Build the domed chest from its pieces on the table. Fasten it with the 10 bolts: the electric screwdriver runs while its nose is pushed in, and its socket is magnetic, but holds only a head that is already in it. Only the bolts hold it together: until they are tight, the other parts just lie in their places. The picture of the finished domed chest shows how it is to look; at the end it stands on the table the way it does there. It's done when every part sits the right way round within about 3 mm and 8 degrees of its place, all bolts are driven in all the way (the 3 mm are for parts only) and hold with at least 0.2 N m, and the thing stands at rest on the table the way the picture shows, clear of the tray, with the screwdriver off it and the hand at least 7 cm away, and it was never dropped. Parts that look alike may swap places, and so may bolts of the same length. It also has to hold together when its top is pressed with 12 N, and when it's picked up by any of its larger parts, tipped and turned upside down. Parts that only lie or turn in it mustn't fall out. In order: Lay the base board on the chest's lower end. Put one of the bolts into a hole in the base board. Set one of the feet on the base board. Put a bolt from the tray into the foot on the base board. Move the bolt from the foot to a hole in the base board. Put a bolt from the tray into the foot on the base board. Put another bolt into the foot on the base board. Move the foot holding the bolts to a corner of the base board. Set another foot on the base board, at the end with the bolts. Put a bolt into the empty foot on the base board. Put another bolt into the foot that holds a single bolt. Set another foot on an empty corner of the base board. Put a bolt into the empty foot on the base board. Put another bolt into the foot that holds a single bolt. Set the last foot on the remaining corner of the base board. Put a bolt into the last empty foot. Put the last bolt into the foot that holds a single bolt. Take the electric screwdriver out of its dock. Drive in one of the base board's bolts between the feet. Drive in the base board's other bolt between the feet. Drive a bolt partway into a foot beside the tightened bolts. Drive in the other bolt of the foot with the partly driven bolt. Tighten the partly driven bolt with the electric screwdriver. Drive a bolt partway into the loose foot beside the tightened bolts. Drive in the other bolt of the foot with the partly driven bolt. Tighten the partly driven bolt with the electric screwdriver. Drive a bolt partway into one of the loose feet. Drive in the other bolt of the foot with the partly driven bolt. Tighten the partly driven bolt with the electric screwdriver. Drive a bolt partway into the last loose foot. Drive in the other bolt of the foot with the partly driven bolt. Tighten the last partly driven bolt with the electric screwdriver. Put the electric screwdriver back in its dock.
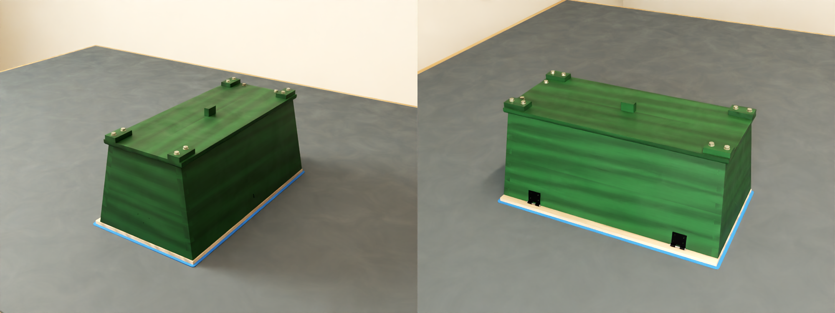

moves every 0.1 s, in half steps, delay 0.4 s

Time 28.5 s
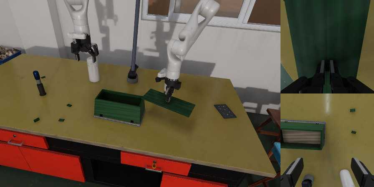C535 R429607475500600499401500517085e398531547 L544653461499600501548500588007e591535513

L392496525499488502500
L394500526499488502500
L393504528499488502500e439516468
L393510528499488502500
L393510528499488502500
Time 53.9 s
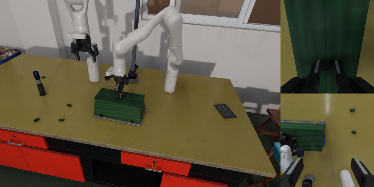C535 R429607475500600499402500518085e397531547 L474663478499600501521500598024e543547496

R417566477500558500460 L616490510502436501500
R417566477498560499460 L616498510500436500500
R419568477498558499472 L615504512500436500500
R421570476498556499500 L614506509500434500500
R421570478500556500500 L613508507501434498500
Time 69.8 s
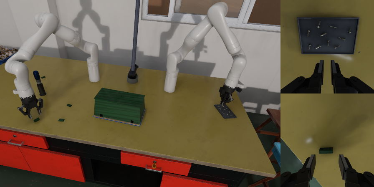C535 R346688450499600500564500577045e370564511 L654683491501600499517499401013e610541515

L514536535500514500500
L503532514
L502524505498502499500
L502518501
L500512500
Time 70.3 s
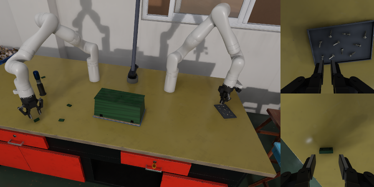C535 R346688450499600500564500577045e370564511 L659688501501600500502500400013e617542520

L501506498
hold
hold
L500500500
hold
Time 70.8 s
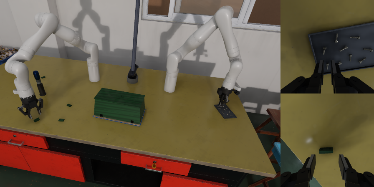C535 R346688450499600500564500577045e370564511 L659694503501600499499499400013e622545519

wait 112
L500502500
L500506500500502500500
L498510499500504500500
L500512500500504500500
L500512500500504500500
L500510500500504500500
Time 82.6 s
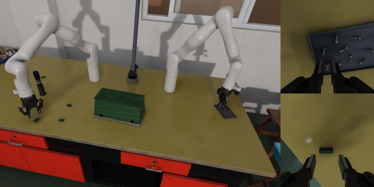C535 R346688450499600500564500577045e370564511 L659695503501600499499499400013e622545519

L499508497
hold
hold
L500504500
hold
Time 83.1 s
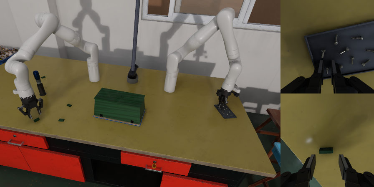C535 R346688450499600500564500577045e370564511 L659698503501600499495499400013e624547518

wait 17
L500504500500500500493
L500504500500500500493
L500504500500500500493
L499504497500500500491
hold
hold
hold
hold
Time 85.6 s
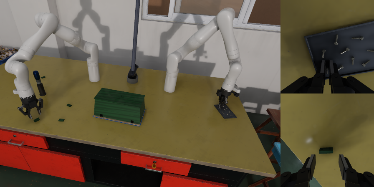C535 R346688450499600500564500577045e370564511 L659698503501600499495499400006e624547518

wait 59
L498500499500502500500
L494484498
L484466496501506498500
L457456494505520493500
L424462497510536491500e417460494
L403468495512546490500
R500500500 L397470495516550491500
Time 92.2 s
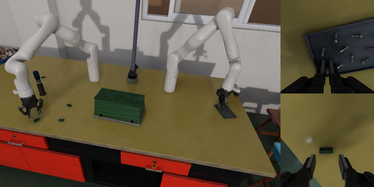C535 R346688450499600500564500577045e370564511 L659696503501600499494499400006e623547518

L393472493518554498500
L393470493518554503500
L392470491518554509500
R500500500 L390468490517554513500
L390468490517556517500
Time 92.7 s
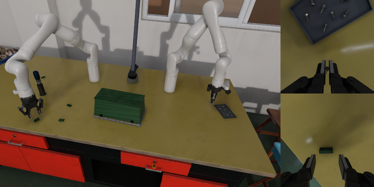C535 R346688450499600500564500577045e370564511 L637686501509599507460510409006e603537517

L390468490517556522500
L392468486517556528500
L391466484516554532500
L388466485514554537500
L387468487512556541500
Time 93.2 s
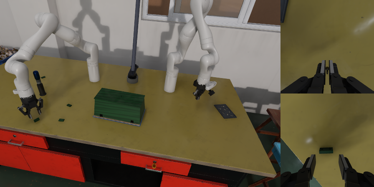C535 R346688450499600500564500577045e370564511 L609678498506598518420515442006e586532520

L389472488509554544500
L389472488508552546500e525514473
L389472488504552551500
L390472486501552554500
L391472484500550556500
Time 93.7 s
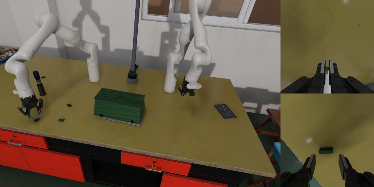C535 R346688450499600500564500577045e370564511 L576669495488594531401490495006e584532520

L389472483498548557500
L389474481495546558500
L388474479491542558500
L388472481489540558500
L388472481487538557500
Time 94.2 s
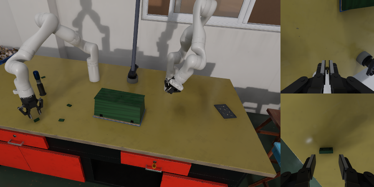C535 R346688450499600500564500577045e370564511 L550662492468585542419453535006e589535513

L388476481485538556500
L390478479482536557500
L388480481480532557500
L388484481479530554500
L387488482479530550500
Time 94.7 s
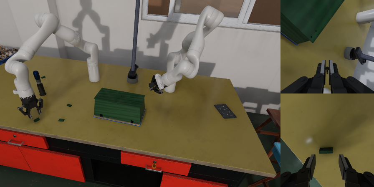C535 R346688450499600500564500577045e370564511 L518654488447567552474429566006e596548494

L388492481479528550500
L388498481478526547500
L390504479477524543500
L389506481476524540500
L389508481477522538500
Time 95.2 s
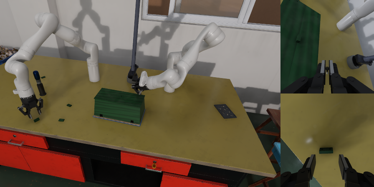C535 R346688451499600500564500577045e370564511 L492650484437552558522441577006e596562479

L391508484478522535500
L391508484478522530500
L392510485477522526500
L401512490479520522500
L425514495485514516500
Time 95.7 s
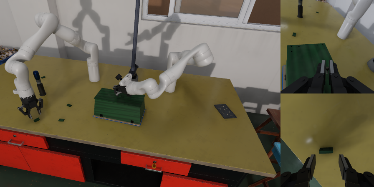C535 R346688450499600500564500577045e370564511 L461651480435540564559475576006e579587460

L451518499492508510500
L476520501
L488518504
L495512502
L500508500
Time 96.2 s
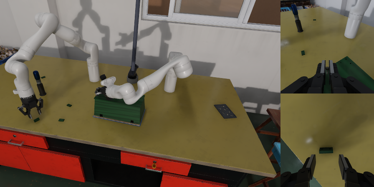C535 R346688450499600500564500577045e370564511 L440653478438540568573497568006e559598456

L502504501
hold
hold
hold
hold
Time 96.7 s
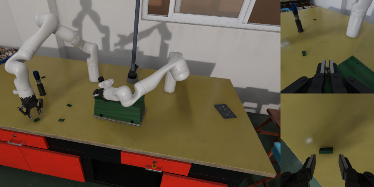C535 R346688451499600500564500577045e370564511 L437657478438539568573498568006e556602455

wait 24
L501502498
L503508497
L504512495
L501512496
L500508500
L499506502
L499506502
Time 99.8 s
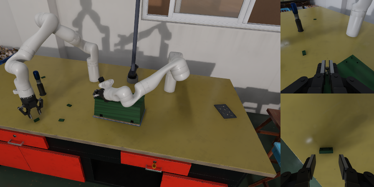C535 R346688450499600500564500577045e370564511 L438657478438539568573498568006e556602455

L498506499
hold
L500504500
hold
hold
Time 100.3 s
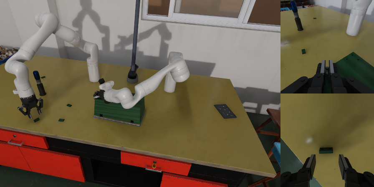C535 R346688450499600500564500577045e370564511 L438660478438539568573498568006e556604455

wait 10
L500502500
L500498500
L498496499
L497496503
hold
L499500504
L500502500
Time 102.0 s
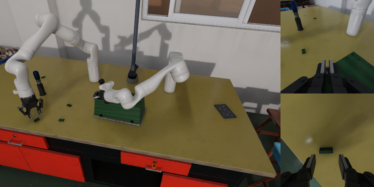C535 R346688450499600500564500577045e370564511 L438660478438539568573498568006e556604455

L500504500
hold
L499502502
L499502504
hold
L499502502501502503500
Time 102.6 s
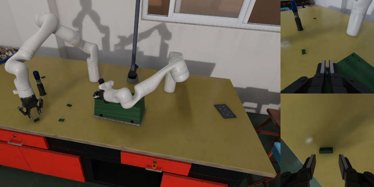C535 R346688450499600500564500577045e370564511 L437660478438539568573498568006e555604455

L500502500507500505500
L501504498512500509500
L501504496514500509500
L502504494512500509500
L501502496510500508500
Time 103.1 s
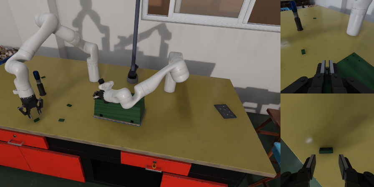C535 R346688450499600500564500577045e370564511 L437660479438538569574498567006e555606454

L501504496508500507500
L501506498
L501504498503500503500
hold
hold
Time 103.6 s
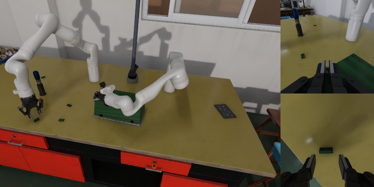C535 R346688451499600500564500577045e370564511 L437661478436527572574497567006e557614453

hold
hold
hold
hold
hold
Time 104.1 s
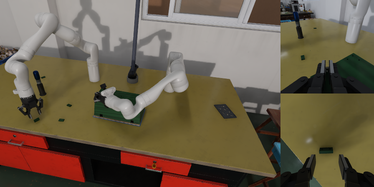C535 R346688450499600500564500577045e370564511 L438662478435524572574497567006e557618452

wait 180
L500500500500500500514
L500500500500500500505
hold
R503502499509498510500
R506506496522496526500
R512510490532496540500
R509512488540496552500
R509516488537494548500
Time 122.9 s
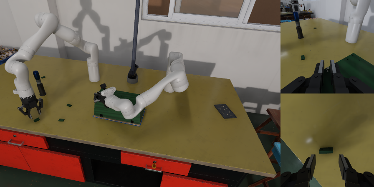C535 R346688450499600500564500577045e370564511 L438662478435524572574497567011e557617452

R510524491526496533500
R499526497514498520500
R500526500
R505522498 L500500500
R498514499
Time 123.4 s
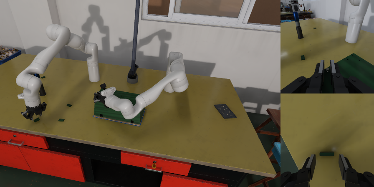C535 R348691449468591525561499579045e392577494 L438662478435524573574497567011e557617452

R500508500500500500460
R500504500500500500460
R500502500500500500460
R500500500500500500490
R500500500500500500490
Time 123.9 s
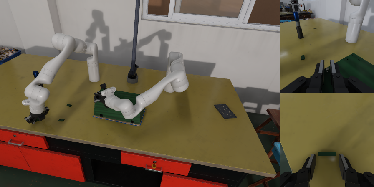C535 R348696448460586530560500580045e397586489 L438662478435524572574497567011e557617452

R500500500500500500490
hold
hold
hold
hold
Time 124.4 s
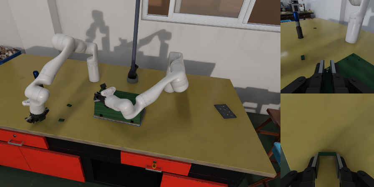C535 R348697448460586530560500580031e397586489 L438662478435524572574497567011e557617452

hold
hold
hold
hold
hold
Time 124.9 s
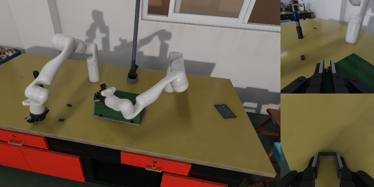C535 R348697448460586530560500580031e397586489 L438662478435524572574497567011e557617452

hold
hold
hold
hold
hold
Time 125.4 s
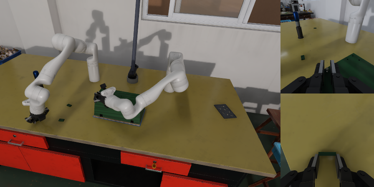C535 R348697448460586530560500580031e397586489 L438662478435524572574497567011e557617452

hold
hold
hold
hold
hold
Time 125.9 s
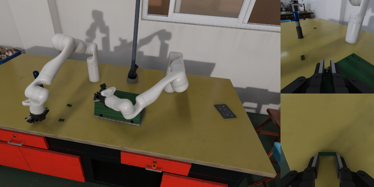C535 R348697448460586530560500580031e397586489 L438662478435524572574497567011e557617452

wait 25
R502488501 L505490498
R504468501499500497500 L514472492501500498505
R518454498489500489500 L536462490502496490500
R537452497476502480500 L565468497503494480500
R556460498465502469500 L590476500504492472496
R569464494458502465500 L604480503507490466500
R577464495454504463500 L607480505507490464500
R585464496455506461500 L611486506507490464500
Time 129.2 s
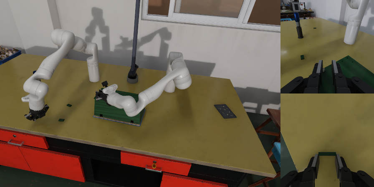C535 R350690448464590526560501580031e396580492 L443656477435526572573493568016e560613452

R591462498456506464500 L611490506507488466500
R594460500458506465500 L612496504507486466500
R599460499459508467500 L609500505507486466500
R598458501461510468500 L607500505505486465500
R602458503464510471500 L607502505504486467500
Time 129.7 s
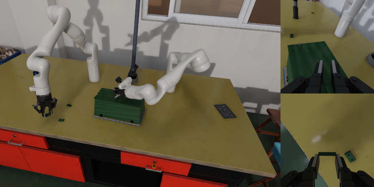C535 R369681447493599491565511575031e388554513 L470652478438541567560468574013e580590459

R599458504467512475500 L608504503504484467500
R600460506471512476500 L608506503506482468500
R598460507474512477500 L606506502505482470500
R596462507476512480500 L606512504503482469500
R596466507479514483500 L607516505503482469500
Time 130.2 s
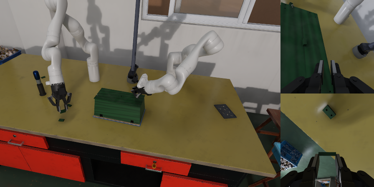C535 R395671447516589458575517564031e379542533 L498653479443555561537450579013e595570472

R597474509482516485500e509502488 L605518506503480471500
R601478511486516486500 L605520506503480471500
R599482514487520489500 L602522507501480470500
R604482514486522491500e578498464 L607524507500478472500
R605482517488524491500 L610526508500476472500
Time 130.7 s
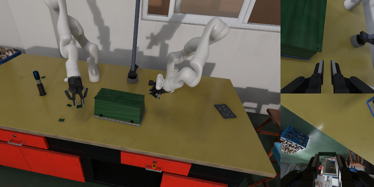C535 R423660449524573436585515550031e375540540 L529657480450569553504441580013e604555490

R601488517492524493500 L610528508500474472500
R595490519493524495500e608508464 L606526508500474472500
R592490518493526495500 L604526503499476474500
R591490520493528495500 L599524504499476476500
R591490520491532495500 L602522503497474475500
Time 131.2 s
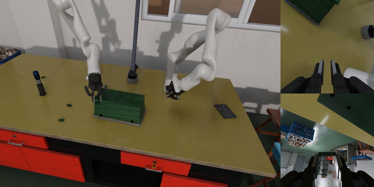C535 R449656453518564425594510531031e395539531 L557663482458580544472443577013e608547503

R594492523491534495500e627538469 L604518503497474475500
R593496525489536496500 L602518503496474477500
R588506527487536495500 L600520502496474477500
R575516527485534494500 L602524503495472479500e517498522
R560522521485530494500 L606526502495472479500
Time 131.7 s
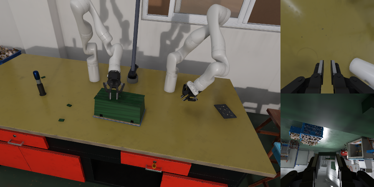C535 R470653458503559419599507509031e417543525 L581669482467588535446452569013e609543510

R542528514489520496500 L607528505495470479500
R521532506 L607526505493470478500
R506524502498502499500 L609526507491468479500
L609524507490468481500
L609526505490470481500
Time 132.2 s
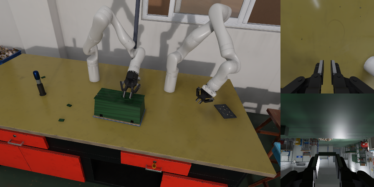C535 R488656464482550416598501480031e449556521 L609675483476594525423466553013e613542516

L608528503492470482500
L609526501489468483500
L610524503489468483500
L608522503489468485500
L598522501488470487500
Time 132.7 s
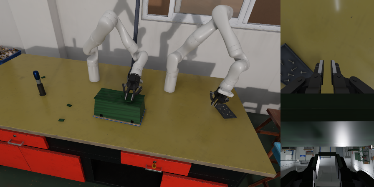C535 R490660465481549415597500478031e456561520 L638682484487598513406484530013e619543519

L577524500489478489500
L547528501494486493500
L520528499
L507526498499498497500
L501518498
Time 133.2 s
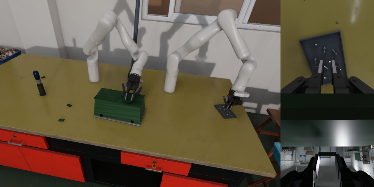C535 R490660465481549415597500478031e456561520 L666688485498600501400498504013e628548521

L498510499
hold
hold
hold
hold
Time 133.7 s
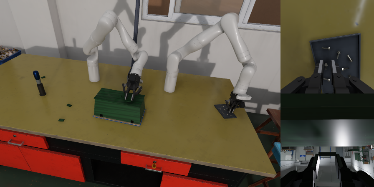C535 R490660465481549415597500478031e456561520 L670695485500600499400500499013e632553520

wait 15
R503504499
R503510497
R501514496
R501512498
R502508501
R502508501502500501500
R500506500
